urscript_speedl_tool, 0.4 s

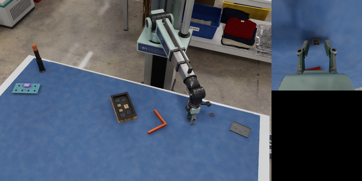R 364 1365 987, 0 100 -2, 21 -2 -98, 48. Base. Camera 1390, 1 75 66, 100 -1 0

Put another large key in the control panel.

speedl(in_tool([0.000, 0.000, 0.011, 0.00, 0.00, 0.00]), a=5)
rq_move(169)
set_base([0.000, 0.000, 0.000])
